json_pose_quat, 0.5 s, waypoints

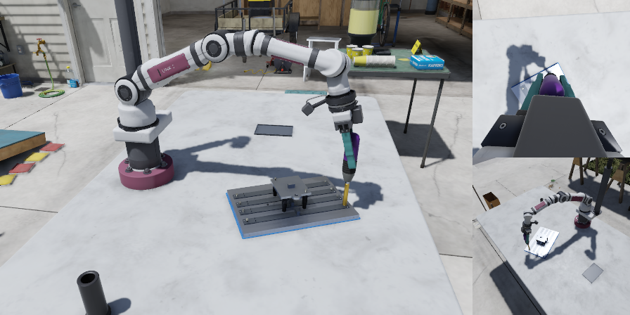R 611 -92 916, 27 -4 -96, -15 -99 -1, 34. Camera 501 -946 1355, -19 87 -46, 98 20 -3
{"arm": {"position": [0.611, -0.092, 0.916], "rotation": [0.008, 0.988, -0.075, 0.137], "gripper": 0.034}}

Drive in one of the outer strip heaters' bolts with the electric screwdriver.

{"arm": {"position": [0.611, -0.092, 0.912], "rotation": [0.010, 0.987, -0.075, 0.140], "gripper": 0.024}}
